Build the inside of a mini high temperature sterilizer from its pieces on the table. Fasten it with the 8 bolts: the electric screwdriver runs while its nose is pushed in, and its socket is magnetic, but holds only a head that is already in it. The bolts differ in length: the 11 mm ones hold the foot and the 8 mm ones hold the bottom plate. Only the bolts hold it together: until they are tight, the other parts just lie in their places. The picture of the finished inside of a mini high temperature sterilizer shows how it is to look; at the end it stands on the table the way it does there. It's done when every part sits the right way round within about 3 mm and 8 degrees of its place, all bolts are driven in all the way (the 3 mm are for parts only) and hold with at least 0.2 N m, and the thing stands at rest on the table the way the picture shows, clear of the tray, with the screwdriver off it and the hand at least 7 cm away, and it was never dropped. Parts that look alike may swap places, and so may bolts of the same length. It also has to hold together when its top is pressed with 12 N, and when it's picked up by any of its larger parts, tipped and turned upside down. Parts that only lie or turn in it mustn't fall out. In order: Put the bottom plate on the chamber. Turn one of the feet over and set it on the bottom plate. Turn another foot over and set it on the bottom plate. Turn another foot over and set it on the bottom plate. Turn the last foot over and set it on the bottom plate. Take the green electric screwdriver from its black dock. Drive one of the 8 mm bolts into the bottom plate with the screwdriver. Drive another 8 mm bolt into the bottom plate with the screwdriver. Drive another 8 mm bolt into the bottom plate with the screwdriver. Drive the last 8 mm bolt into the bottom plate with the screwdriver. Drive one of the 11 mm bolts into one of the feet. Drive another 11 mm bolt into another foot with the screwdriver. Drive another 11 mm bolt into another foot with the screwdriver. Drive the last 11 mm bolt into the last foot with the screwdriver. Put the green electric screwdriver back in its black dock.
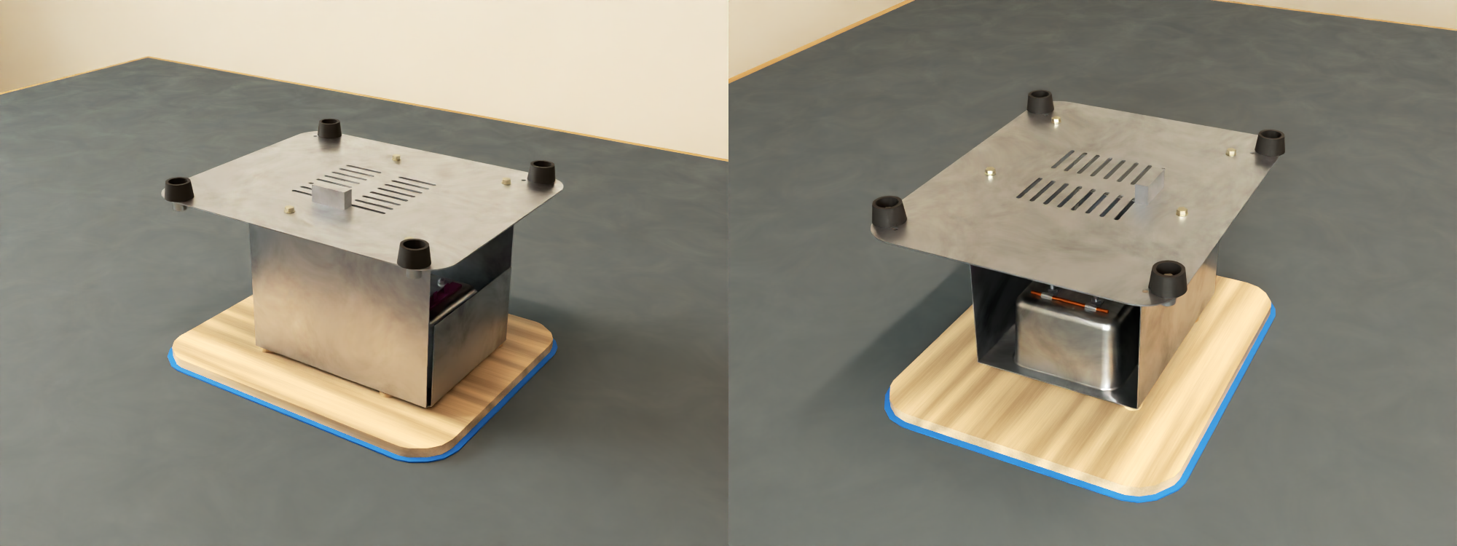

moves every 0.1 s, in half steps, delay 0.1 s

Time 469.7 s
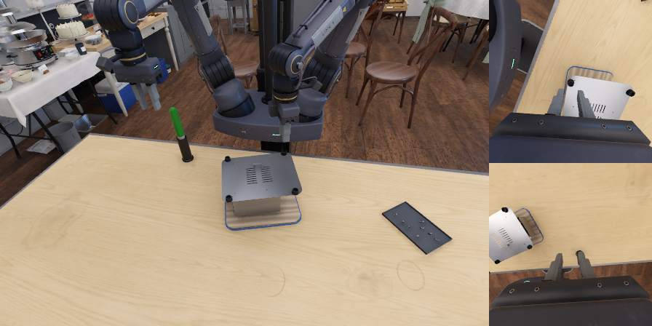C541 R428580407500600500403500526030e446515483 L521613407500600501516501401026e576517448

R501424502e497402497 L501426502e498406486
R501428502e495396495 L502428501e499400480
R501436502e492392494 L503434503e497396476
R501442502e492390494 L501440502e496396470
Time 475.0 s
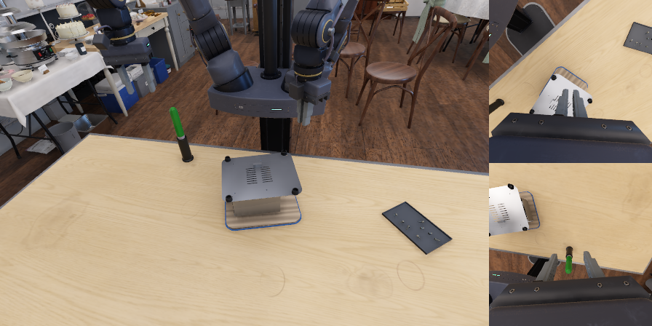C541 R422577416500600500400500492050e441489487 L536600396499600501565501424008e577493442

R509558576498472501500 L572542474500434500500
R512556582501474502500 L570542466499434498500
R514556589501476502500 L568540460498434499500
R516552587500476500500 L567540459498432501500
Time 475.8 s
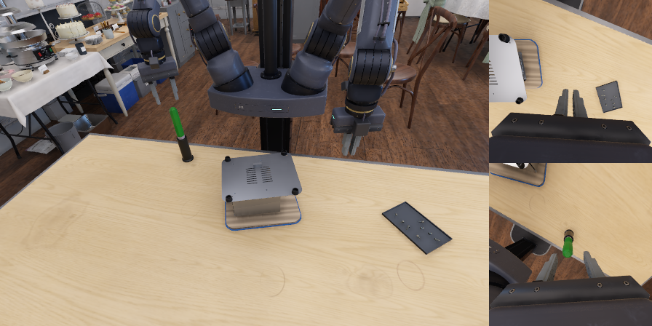C541 R427598445500600499409500459050e436489505 L565618381499600500599501510008e577500429

L565540463498434501500
L568540462498434501500
L571540464500434500500
L568540462500434500500
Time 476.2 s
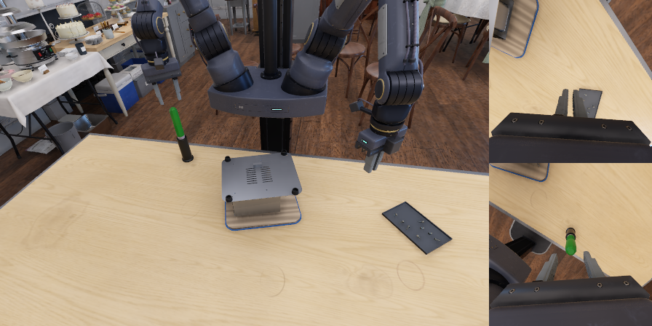C541 R428599447500600499409500458050e436489506 L578626373499600500584500555008e578507421

L570542462499434498500
L568542460498434499500
L566542461498434501500
L570542462498432501500
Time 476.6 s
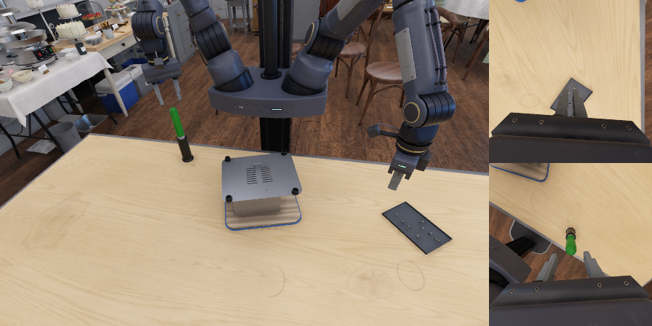C541 R428599447500600499409500458050e436489506 L593636364500600500548500588008e580518412

L568538460500436500500
L569540458499434498500
L567542457499434498500
L559542465498440499500
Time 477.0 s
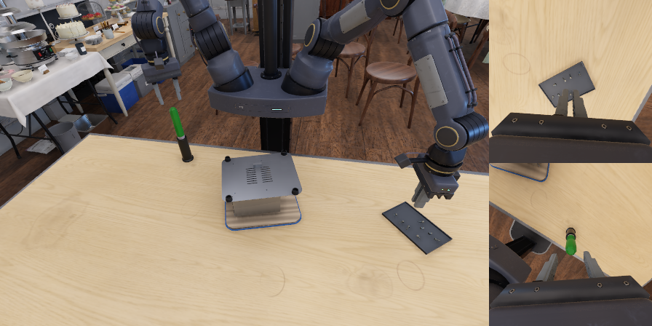C541 R428599447500600499409500459050e436489506 L607644356500600501503499600008e583531404

L552542471498448501500
L538538481498462501500
L524532489500476500500
L511522495499488498500
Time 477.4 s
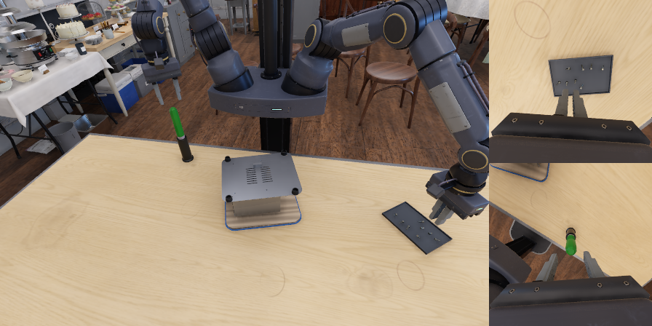C541 R428599447500600499409500458050e436489506 L617653350499600500469499595008e586543400

R499500502 L501514498
L500506500
hold
hold
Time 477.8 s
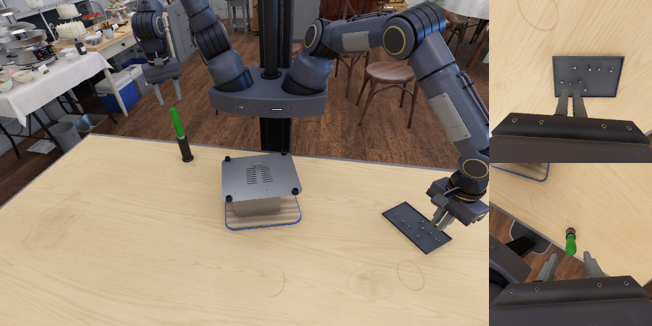C541 R428599447500600499409500458050e436489506 L618656349500600500466500594008e586545399

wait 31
R499502502 L499500502
R499508502 L499506502500504500500
R499518502 L500514500500506500500
R499536502 L499524498500508500500
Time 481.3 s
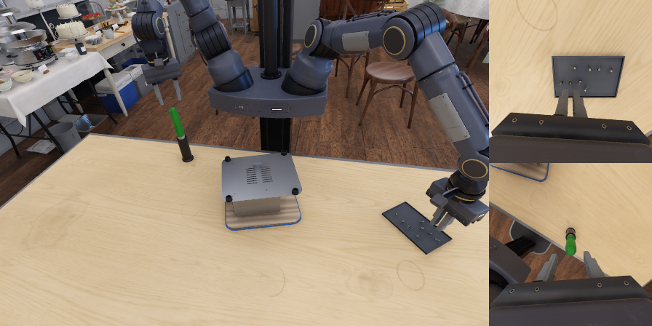C541 R428601447500600500409500458050e436489504 L618657349500600500468500595008e587547399

R499552502e507496434 L499526498498508501500
R499566502 L500522500498506501500
R499568502 L500514500500504500500
R501568502 L501512502
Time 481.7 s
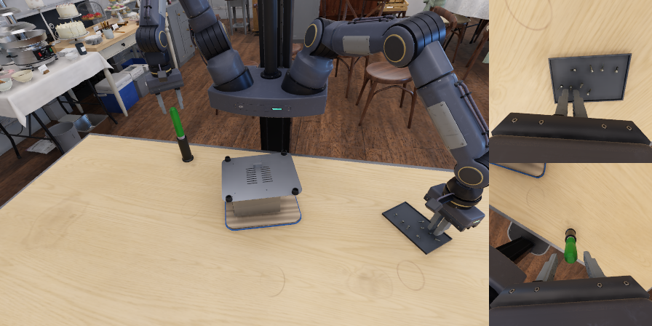C541 R427612447500600500409500459050e437489488 L618662349500600500472500596008e588550398

R500556500 L501508504
R501542502 L501504504
R499528502
R501520502
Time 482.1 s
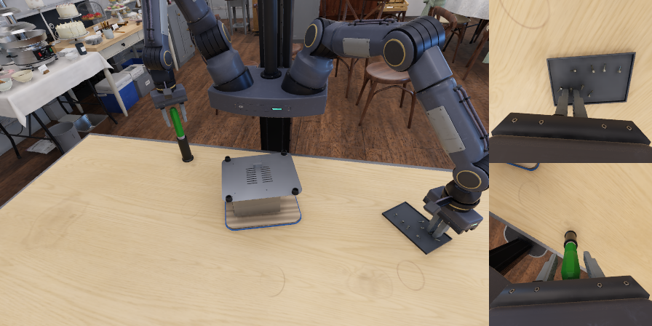C541 R428623447500600500409500459050e436493476 L618664349500600500473500596008e588551398

R501514502
R499508502
R499504502
hold
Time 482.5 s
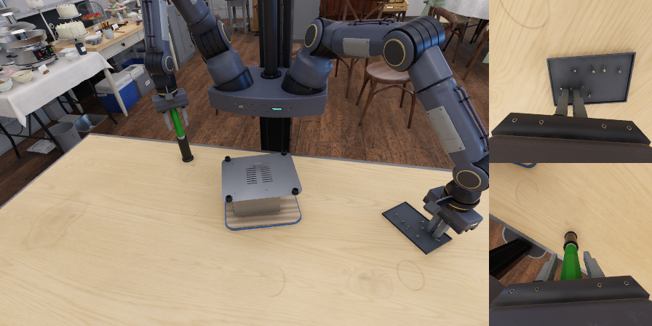C541 R427626447500600500409500459050e435494474 L618664349500600500473500596008e588551398

hold
R501498502500500500460
R501498502500500500460
R498500501500500500460
R498500501
hold
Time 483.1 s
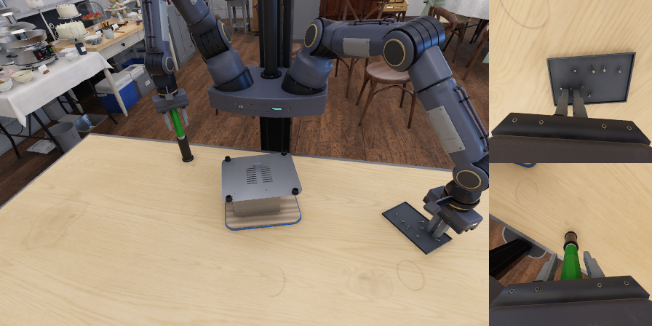C541 R427626447500600500409500458042e435494473 L618664349500600500473500596008e588551398

R501498502500500500465
hold
hold
hold
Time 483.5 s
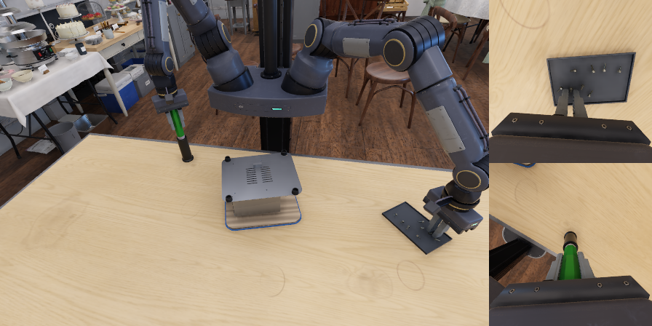C541 R427626447500600500409500459027e435494473 L618664349500600500473500596008e588551398

hold
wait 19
R501492504
R501484504
R501466502
